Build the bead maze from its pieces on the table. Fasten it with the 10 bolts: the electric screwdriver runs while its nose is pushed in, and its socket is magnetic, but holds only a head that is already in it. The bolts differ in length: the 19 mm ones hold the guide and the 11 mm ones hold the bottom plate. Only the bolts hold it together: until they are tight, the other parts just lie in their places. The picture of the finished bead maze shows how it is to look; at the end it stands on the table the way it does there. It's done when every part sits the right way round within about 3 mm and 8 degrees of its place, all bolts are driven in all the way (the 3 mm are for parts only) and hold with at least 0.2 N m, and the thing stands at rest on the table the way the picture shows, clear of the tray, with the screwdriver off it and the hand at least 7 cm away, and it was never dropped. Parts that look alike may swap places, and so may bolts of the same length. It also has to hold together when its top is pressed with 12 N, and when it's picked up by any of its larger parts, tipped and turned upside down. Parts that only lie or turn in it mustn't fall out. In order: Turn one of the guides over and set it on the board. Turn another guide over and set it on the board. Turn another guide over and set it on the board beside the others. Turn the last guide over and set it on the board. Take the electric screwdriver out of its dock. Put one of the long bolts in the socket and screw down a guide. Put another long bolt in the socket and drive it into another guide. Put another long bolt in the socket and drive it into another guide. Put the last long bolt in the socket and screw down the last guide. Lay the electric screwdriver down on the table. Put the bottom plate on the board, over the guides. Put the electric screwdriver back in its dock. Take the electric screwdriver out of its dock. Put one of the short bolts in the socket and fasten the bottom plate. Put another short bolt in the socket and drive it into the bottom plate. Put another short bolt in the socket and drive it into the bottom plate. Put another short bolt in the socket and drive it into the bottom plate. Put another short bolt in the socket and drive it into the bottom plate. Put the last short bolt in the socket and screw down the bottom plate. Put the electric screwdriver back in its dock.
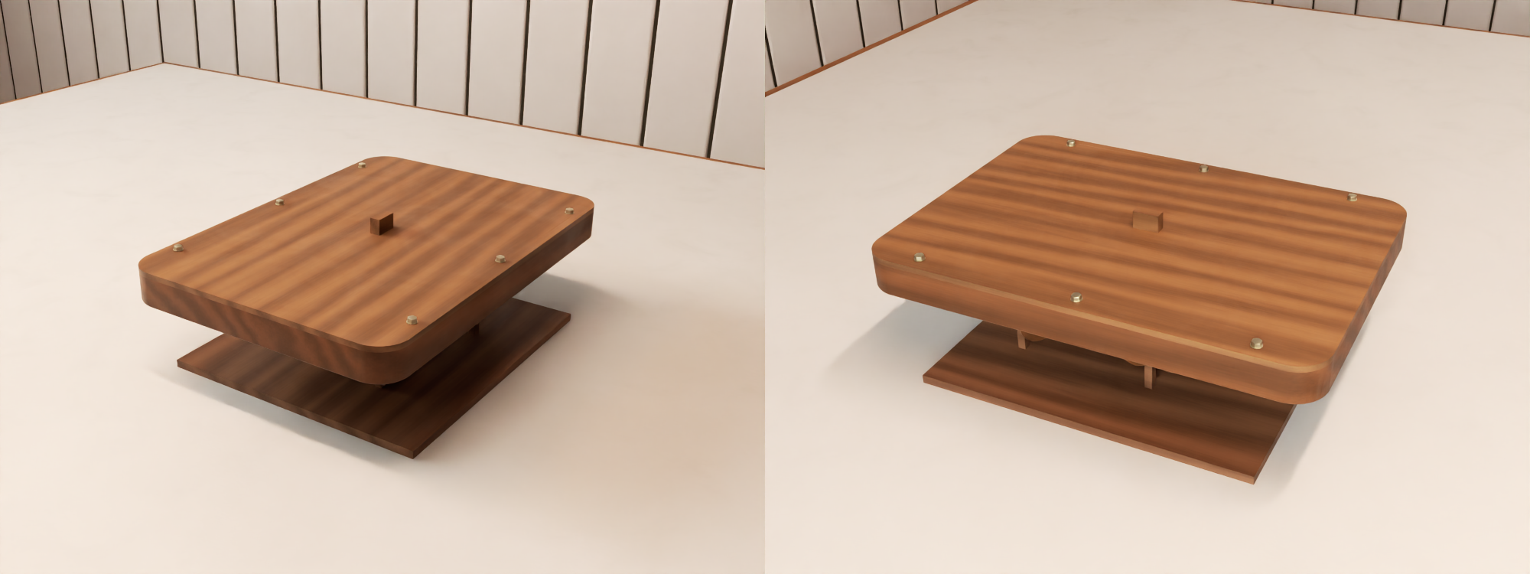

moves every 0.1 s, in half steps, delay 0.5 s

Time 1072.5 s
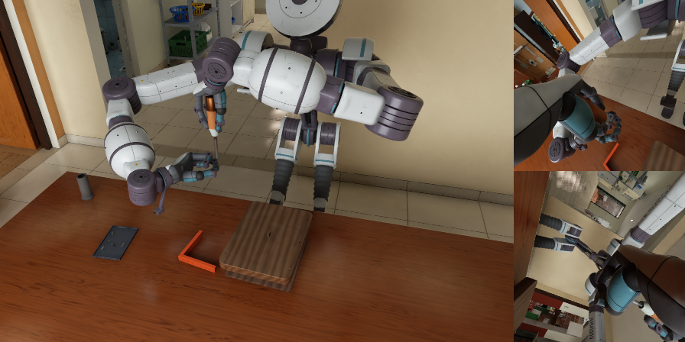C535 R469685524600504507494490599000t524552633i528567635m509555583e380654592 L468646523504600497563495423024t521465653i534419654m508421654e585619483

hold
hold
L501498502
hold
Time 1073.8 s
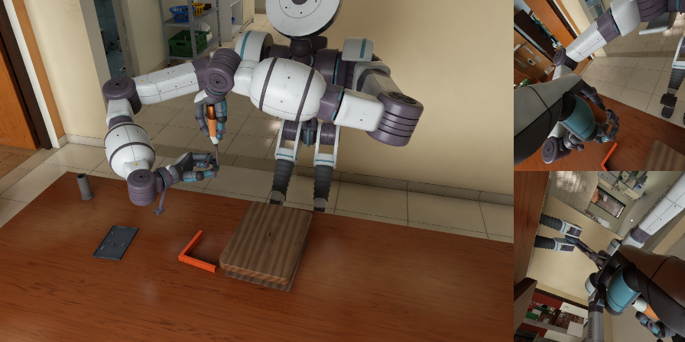C535 R469685524600504507494490599000t524552633i528567635m509555583e380654592 L468652523504600497563495423024t521465653i534420654m508422654e586623483

hold
L500506500
L502508499t503478493
hold
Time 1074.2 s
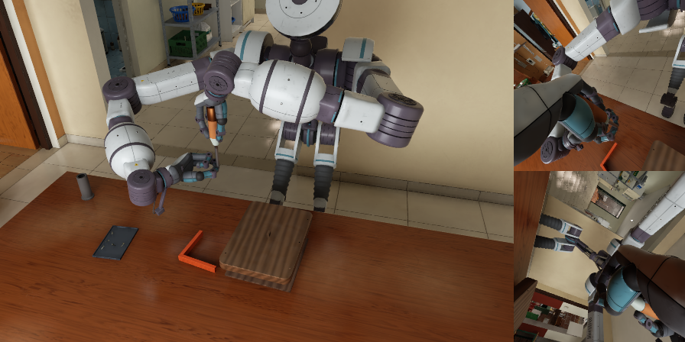C535 R469685524600504507494490599000t525552633i527568635m509555583e380654592 L468654523504600497563495423024t521465653i534420654m508422654e586624482

Rt499502499 L500508500
L500508500
R500498500
L503508501
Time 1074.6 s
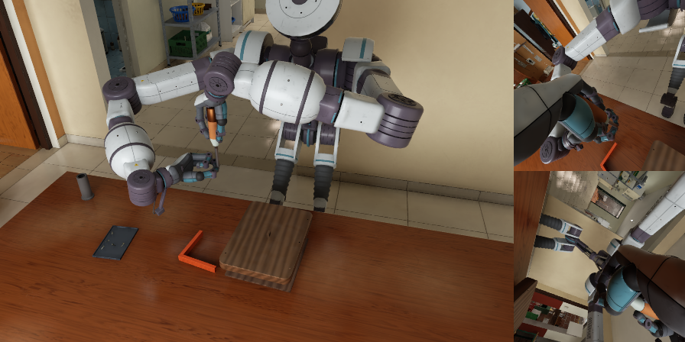C535 R469685524600504507494490599000t526552633i527568636m509555583e380654592 L468655523504600497563495423024t521465653i534420654m508422654e586624482

L503508501
L502508499
L500510500
hold
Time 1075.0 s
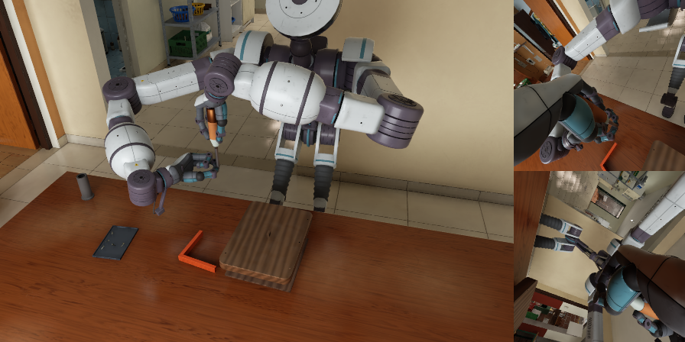C535 R469685524600504507494490599000t526552633i527568635m509555583e380654592 L468655523504600497563496423024t521465652i534420654m508422654e586624482

hold
hold
hold
hold
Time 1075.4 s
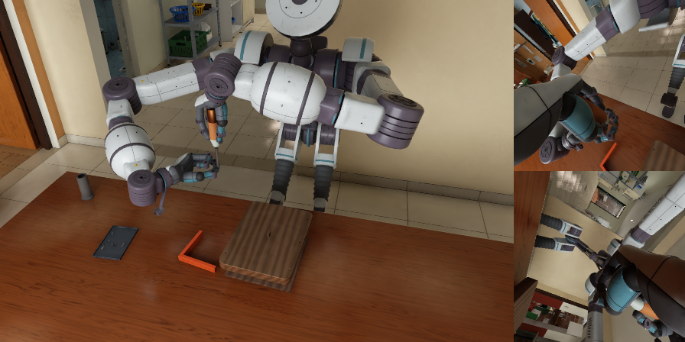C535 R469685524600504507494490599000t526552633i527568636m509555583e380654592 L468655523504600497563496423024t521465652i534420654m508422653e586624482

hold
hold
L502504499
L502496499
